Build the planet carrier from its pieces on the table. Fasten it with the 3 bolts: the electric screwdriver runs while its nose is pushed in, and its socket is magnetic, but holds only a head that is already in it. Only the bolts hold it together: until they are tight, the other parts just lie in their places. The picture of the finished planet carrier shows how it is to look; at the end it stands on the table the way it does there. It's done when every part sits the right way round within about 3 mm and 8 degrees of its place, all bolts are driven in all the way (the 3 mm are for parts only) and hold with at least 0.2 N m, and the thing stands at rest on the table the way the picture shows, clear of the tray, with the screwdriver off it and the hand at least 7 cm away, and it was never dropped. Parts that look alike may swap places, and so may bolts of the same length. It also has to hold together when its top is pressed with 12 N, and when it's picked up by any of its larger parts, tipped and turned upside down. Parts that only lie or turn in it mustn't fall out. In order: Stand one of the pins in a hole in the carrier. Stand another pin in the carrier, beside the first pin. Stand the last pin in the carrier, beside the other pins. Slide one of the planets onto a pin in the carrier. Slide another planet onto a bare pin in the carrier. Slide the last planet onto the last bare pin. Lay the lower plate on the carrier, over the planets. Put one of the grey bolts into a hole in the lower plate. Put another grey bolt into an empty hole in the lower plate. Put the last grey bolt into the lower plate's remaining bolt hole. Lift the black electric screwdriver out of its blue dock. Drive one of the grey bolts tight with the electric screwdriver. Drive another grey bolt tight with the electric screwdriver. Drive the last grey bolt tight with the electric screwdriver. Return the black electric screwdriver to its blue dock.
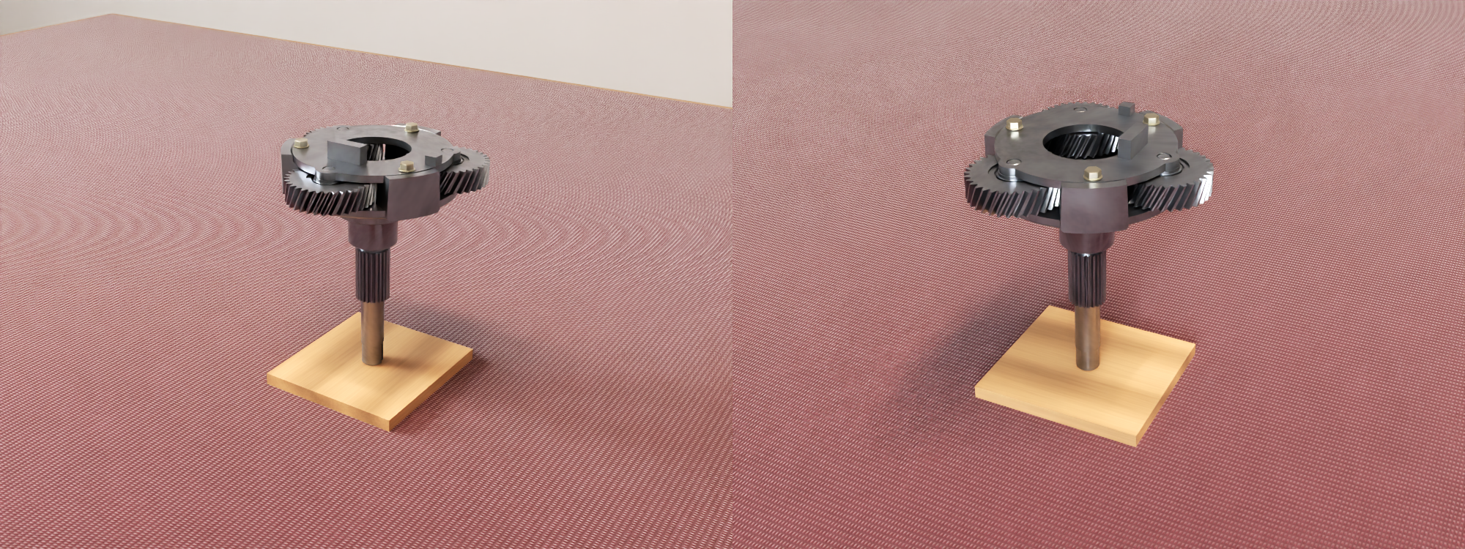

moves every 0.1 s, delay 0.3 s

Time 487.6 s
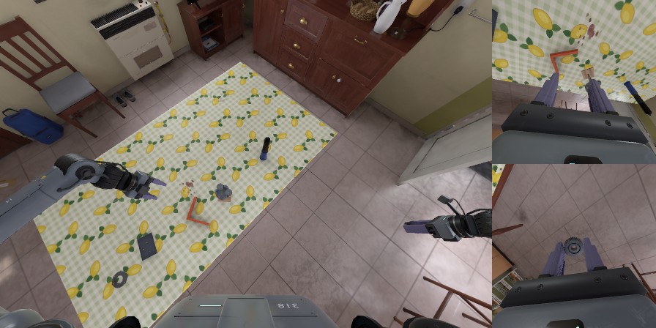C568 R661677253468595499590531531037e647560209 L408678288535594499550483585056e358583227 E500569

R448505505499502515500 L550506488495492484500
R448505505498502515500 L548506489494492484500
R448504506498502515500 L549504489494492484500e506516503
R448504506498502514500 L548503489494493485500
R447504505498502514500 L547504489493494485500
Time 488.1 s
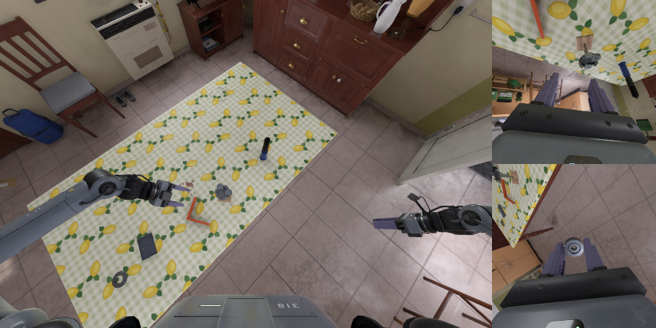C568 R629680256440580499577558526037e647566211 L439681281563578499527480594056e360591227 E500569

R447504505498502515500 L548505489492494484500
R449504505498502515500 L548504489492494484500
R449504505498502514500 L548504488492495485500
R448504506498502514500 L547504488493495486500
R449503507498502514500 L543505490493496488500
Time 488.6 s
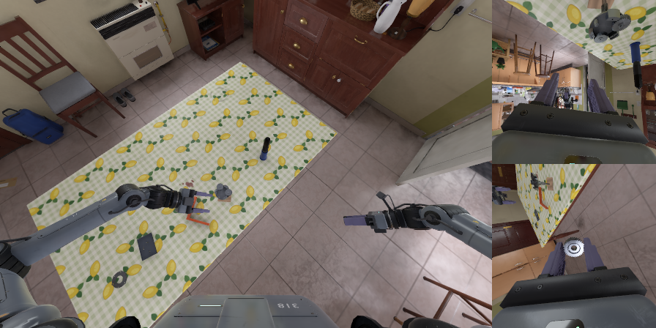C568 R600683259420560498559578520037e646576214 L466684275583555499509488599056e366604228 E500569

R449503506497502515500e492528510 L537506492495497491500
R449503506497501515500 L529506495497498494500
R450503506498501514500 L519505497
R450504505497501514500 L510503500500500499500
R449504505497501514500 L504502500
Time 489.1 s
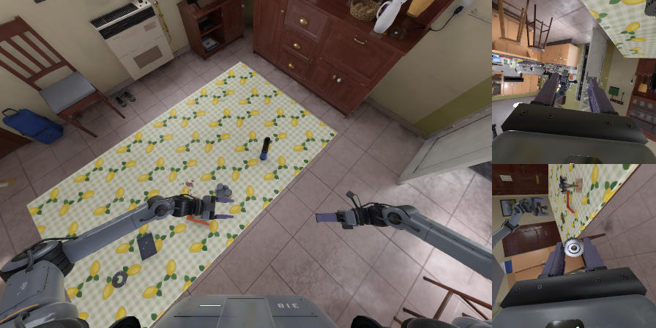C568 R574685262408539499538591514037e643588218 L488686270593536500501499600056e375617228 E500569

R449504505498501514500
R450504506498501514500
R450503506497500514500
R450503506497500514500
R451503505497500514500
